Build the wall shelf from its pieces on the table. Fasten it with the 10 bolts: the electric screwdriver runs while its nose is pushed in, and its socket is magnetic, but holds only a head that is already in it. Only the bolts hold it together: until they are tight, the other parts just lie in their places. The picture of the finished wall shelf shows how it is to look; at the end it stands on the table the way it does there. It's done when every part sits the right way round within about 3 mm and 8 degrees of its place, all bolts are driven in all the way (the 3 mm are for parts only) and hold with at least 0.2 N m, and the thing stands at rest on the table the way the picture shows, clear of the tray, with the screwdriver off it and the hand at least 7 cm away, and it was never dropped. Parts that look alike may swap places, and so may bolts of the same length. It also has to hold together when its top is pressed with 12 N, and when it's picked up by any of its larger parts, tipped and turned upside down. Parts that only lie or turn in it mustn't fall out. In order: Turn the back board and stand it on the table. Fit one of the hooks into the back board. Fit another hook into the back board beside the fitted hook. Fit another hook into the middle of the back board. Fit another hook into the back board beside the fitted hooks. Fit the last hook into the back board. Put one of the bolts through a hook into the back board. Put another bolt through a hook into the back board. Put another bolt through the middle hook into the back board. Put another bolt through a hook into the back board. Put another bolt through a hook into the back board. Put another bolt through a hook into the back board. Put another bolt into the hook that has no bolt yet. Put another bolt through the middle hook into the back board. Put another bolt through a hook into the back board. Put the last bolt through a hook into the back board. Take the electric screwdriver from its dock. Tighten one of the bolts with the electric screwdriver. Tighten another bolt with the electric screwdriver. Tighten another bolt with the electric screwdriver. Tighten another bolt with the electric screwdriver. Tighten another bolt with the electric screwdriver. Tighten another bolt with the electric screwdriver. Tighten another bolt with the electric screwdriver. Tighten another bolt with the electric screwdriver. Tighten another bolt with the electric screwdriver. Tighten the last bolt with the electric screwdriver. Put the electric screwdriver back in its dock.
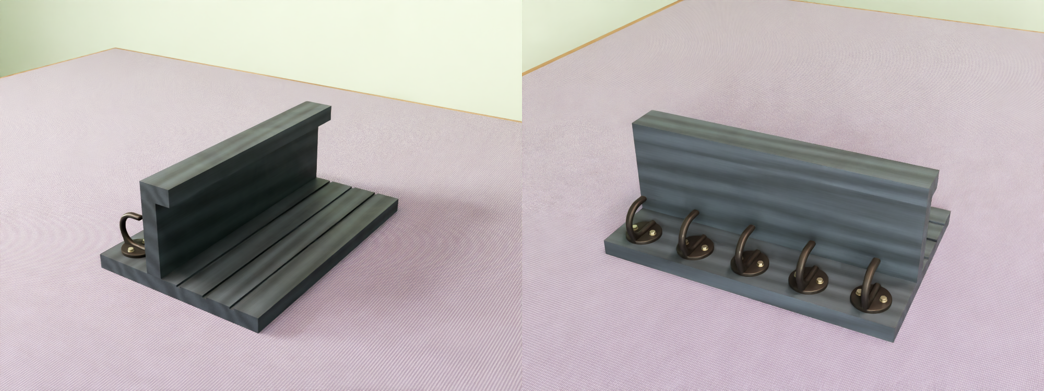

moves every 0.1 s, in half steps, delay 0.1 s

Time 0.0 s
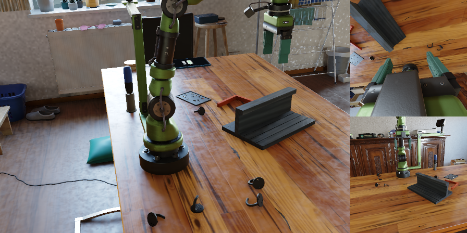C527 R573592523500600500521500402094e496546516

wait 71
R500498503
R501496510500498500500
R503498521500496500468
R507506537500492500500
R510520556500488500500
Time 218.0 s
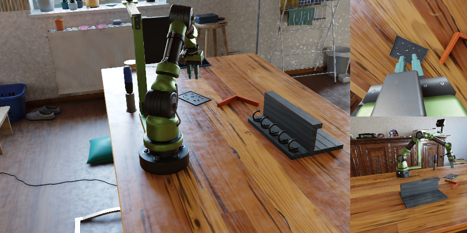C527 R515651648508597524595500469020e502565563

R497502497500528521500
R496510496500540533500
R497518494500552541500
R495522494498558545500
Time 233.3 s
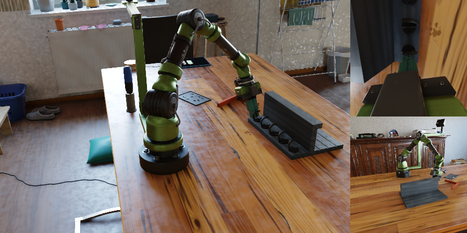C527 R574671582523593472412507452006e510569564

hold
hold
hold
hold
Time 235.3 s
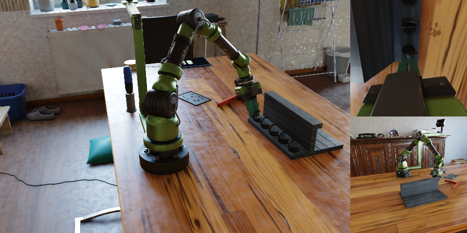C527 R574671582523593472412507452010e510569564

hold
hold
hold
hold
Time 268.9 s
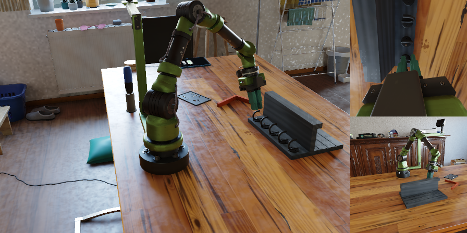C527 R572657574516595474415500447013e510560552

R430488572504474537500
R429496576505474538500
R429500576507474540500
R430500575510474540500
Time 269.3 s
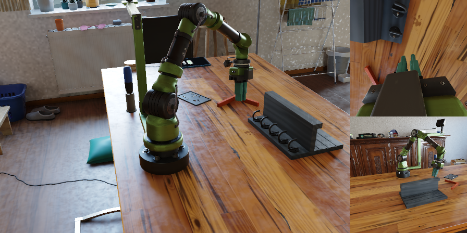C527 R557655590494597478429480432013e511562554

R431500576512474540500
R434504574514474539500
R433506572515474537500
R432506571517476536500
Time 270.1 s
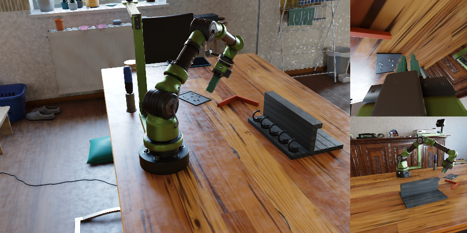C527 R528657621448585487476471407013e521577565

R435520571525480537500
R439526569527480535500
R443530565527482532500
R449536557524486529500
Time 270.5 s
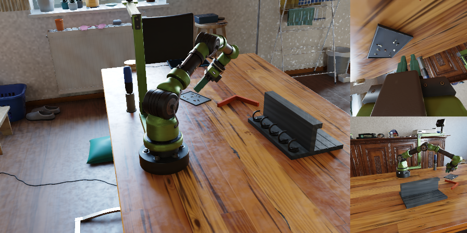C527 R515662636430571492496486401013e525592573

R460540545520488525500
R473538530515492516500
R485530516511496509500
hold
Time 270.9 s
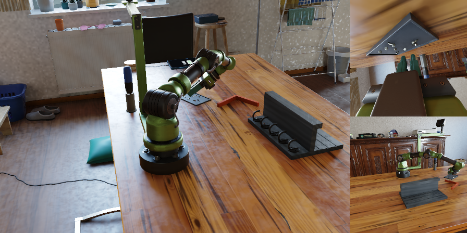C527 R507669644420559495506499400013e525609579

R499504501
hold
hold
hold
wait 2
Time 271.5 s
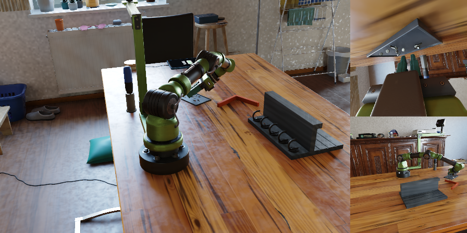C527 R507670645419559496506500400013e525611579

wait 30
R500502500
R500504500
R499506501
R497508500
R497510500
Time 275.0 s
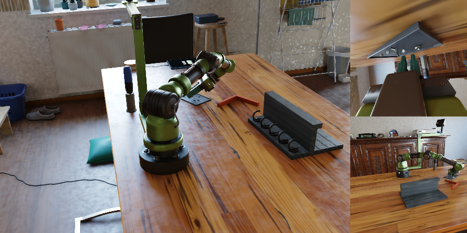C527 R507671645419559496506500400013e525611579

R500510500
R500508500
R500504500
R500502500
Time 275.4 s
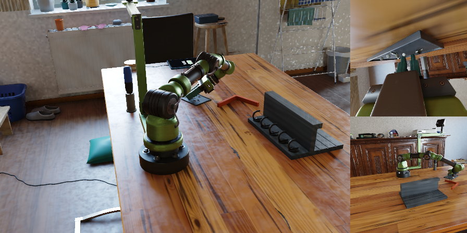C527 R506673645419559495506500400013e525612580

hold
R500500500500500500487
hold
hold
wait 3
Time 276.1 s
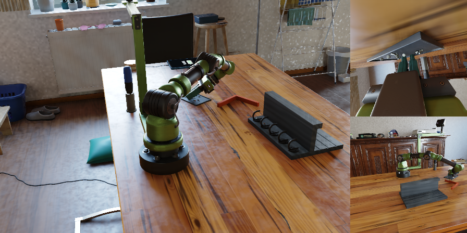C527 R506673645419559496506500400002e525613580

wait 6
R500500500500500500514
R500500500500500500513
hold
hold
hold
hold
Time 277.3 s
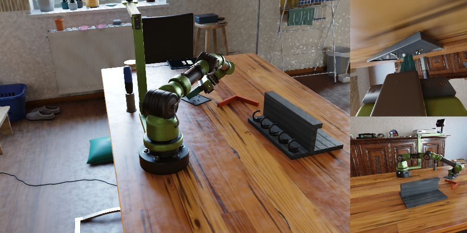C527 R506673645419559496506500400007e525613580

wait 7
R500498500
R500494500
R499488499
R497484500
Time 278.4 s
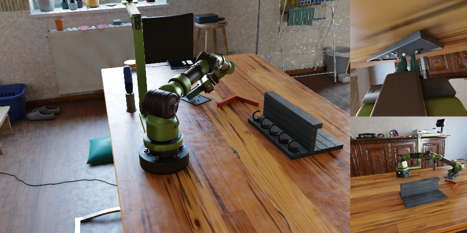C527 R506673645419559496506500400013e525612580

R499488501
R500494500
hold
hold
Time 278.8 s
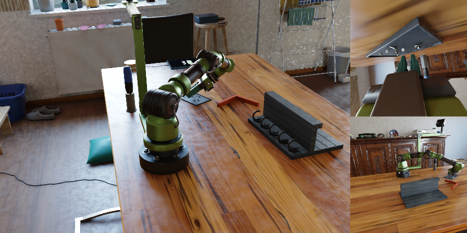C527 R506671645419559496506500400013e525610579

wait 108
R503496500500502500500
R507492502499502499503
R524488505499506493500
R539488507501510489500
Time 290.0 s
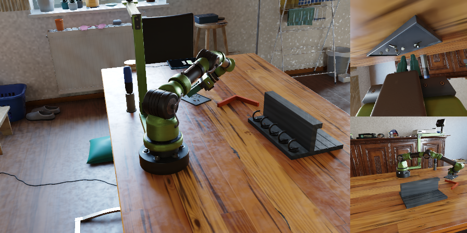C527 R507670645419559496505500400013e525610579

R560490513499516484500
R574498516498518480496
R569508519499518482500
R552514518499516484500
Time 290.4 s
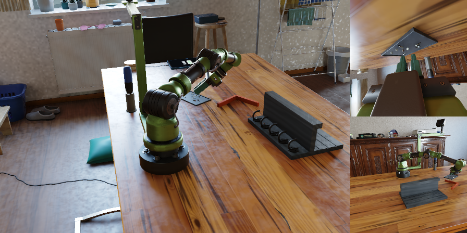C527 R519668647426568504495499400016e526609578

R529514517501514489506
R511512515500510492500
R502508509
hold
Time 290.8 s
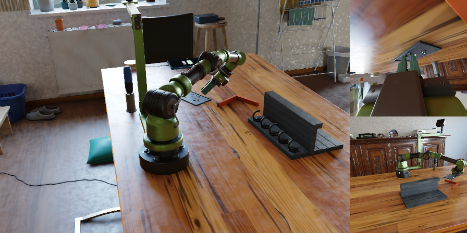C527 R526670651433574510485500401012e527612578

hold
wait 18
R499500501
R490500504
R478500506
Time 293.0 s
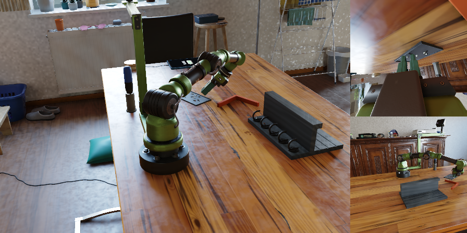C527 R526671651434574511484500401012e527612578

R464498511
R457500512
R464504511
R476510509
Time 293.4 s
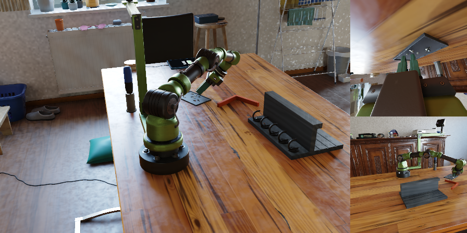C527 R519671653434574511484500401012e525608579

R488510505
R496510501
R500508500
R500508500
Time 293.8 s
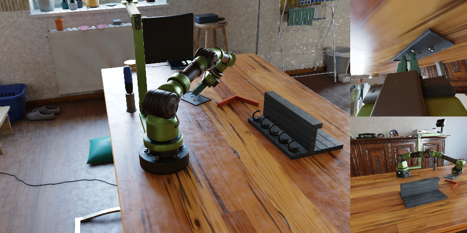C527 R516673654434574511484500401012e523608580

hold
hold
R500500500500500500488
hold
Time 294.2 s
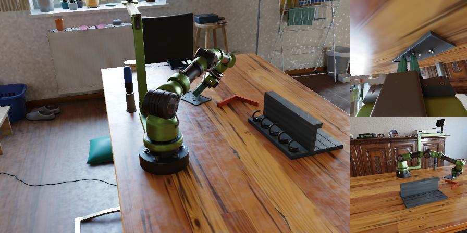C527 R516674654434574511484500401012e523609580

hold
hold
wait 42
R500498500
R500490500
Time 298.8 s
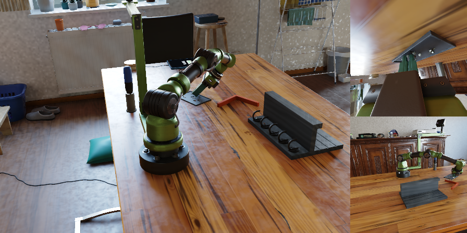C527 R516674654434574511484500401006e523609580

R503480497500502500500
R513466488499506499500
R524456476499508499500
R540450461499512496500
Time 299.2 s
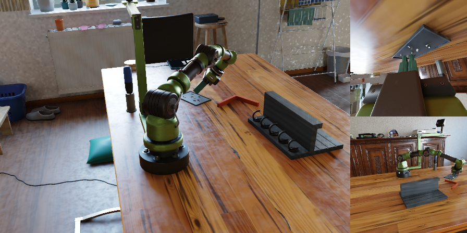C527 R518669653435575512481500402006e524604578

R553450446499518496500
R565452438497520497500
R569456434497520497500e526438436
R570460431497520497500
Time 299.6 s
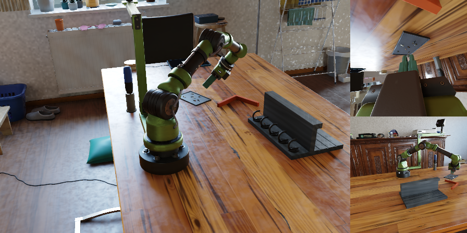C527 R529658641439577520469500405006e528588568

R571462430499520499500
R571466430499520499500
R572470431499522499500
R574472430500522500500
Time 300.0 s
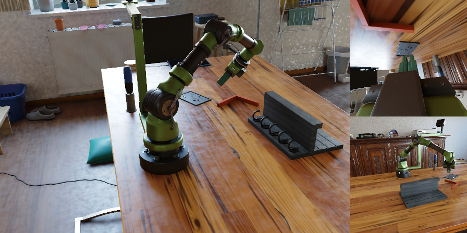C527 R544650626444578529454500411006e532577554

R575474428501520499500
R573474428501520499500
R571474427500522500500
R573476425500522503500
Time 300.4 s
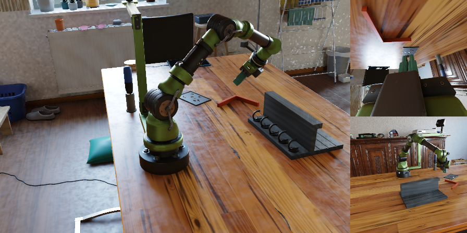C527 R560645611450578538441501420006e534571543

R574476424501520501500
R577482427503520503500
R577488430503522503500
R571498435503520503500
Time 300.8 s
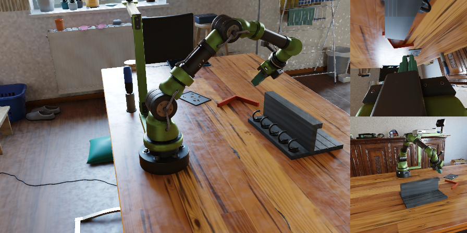C527 R576640595455576547429501430006e537570534

R561506442503518503500
R545516454503514503500
R528520469501510501500
R515520487500506500500
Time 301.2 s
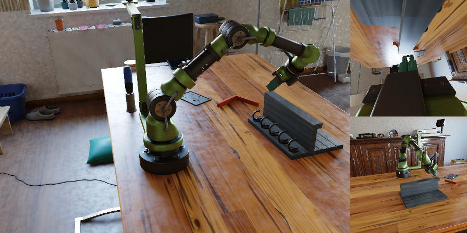C527 R588642584459574553421500439006e541573528

R506518495
hold
hold
hold
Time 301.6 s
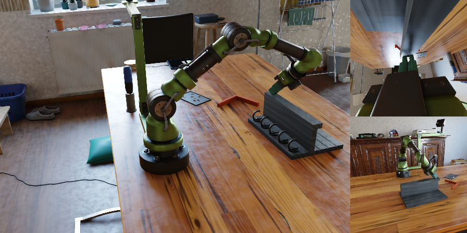C527 R589645582460574554419500441006e543575527

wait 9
R500502500500500500514
R500502500500500500507
hold
hold
hold
hold
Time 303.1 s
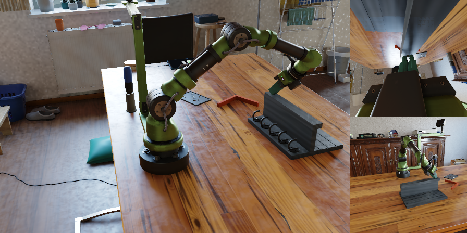C527 R589645582460574554420500441006e543575527

hold
hold
hold
R500498497501500501500
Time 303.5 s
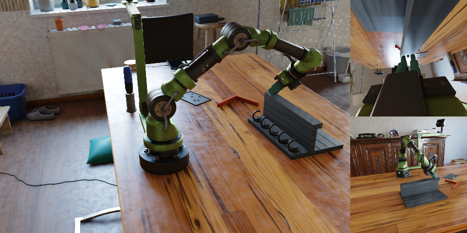C527 R589645582460574554419500441013e543575527

R505492490504500504500
R512486478510500508500
R520486466516498512500
R522488461521498514500
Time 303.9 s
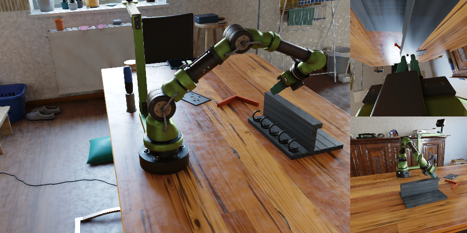C527 R591643579457570557420500441013e544576525

R519492464519498515500
R512496475514498509500
R506498489
R501500499501500501500
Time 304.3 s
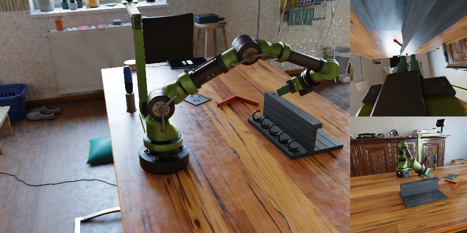C527 R594641573451559565420501439013e550583519

hold
hold
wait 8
R497500506
R492500512
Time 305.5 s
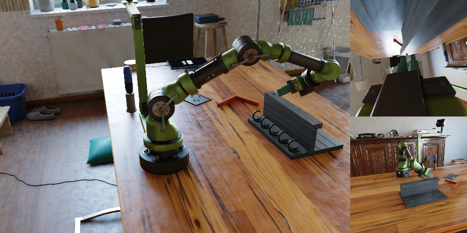C527 R594641573451559565420500440013e550584519

R486500526
R480500537
R479502536
R482506527
